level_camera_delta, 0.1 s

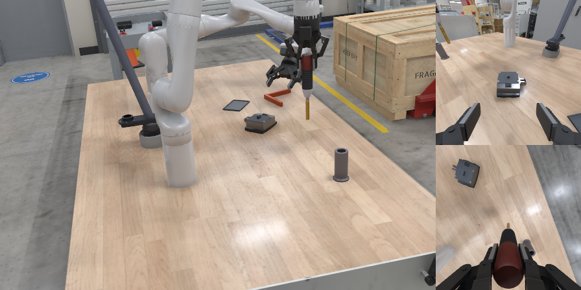R 236 441 1526, 0 100 0, 97 0 -24, 33. L 185 631 1906, -50 47 -72, -82 0 57, 85. Camera 753, -4 41 91, 100 9 0

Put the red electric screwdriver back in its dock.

R520499453499487500491 L501499501500500500500
